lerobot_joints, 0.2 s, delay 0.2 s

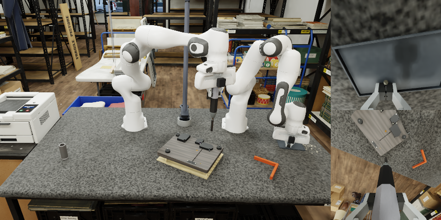R joints 7 24 50 77 -19 85 30, 528 106 455, 4 2 -100, -42 91 0, 32. L joints -46 19 -1 160 9 2 -75, 290 636 17, 0 0 -100, 32 95 0, 2. Camera 1585 -92 879, -90 -3 -44, -3 100 0
{"right_j1.pos": 7.3, "right_j2.pos": 24.0, "right_j3.pos": 49.6, "right_j4.pos": 77.1, "right_j5.pos": -19.4, "right_j6.pos": 84.7, "right_j7.pos": 30.4, "right_grip.pos": 40, "left_j1.pos": -46.2, "left_j2.pos": 18.7, "left_j3.pos": -1.4, "left_j4.pos": 159.9, "left_j5.pos": 9.0, "left_j6.pos": 1.8, "left_j7.pos": -75.3, "left_grip.pos": 2}

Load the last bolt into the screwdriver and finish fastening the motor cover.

{"right_j1.pos": 7.3, "right_j2.pos": 24.0, "right_j3.pos": 49.6, "right_j4.pos": 76.9, "right_j5.pos": -19.4, "right_j6.pos": 84.9, "right_j7.pos": 30.4, "right_grip.pos": 28, "left_j1.pos": -46.3, "left_j2.pos": 18.6, "left_j3.pos": -1.4, "left_j4.pos": 160.0, "left_j5.pos": 9.0, "left_j6.pos": 1.7, "left_j7.pos": -75.4, "left_grip.pos": 15}
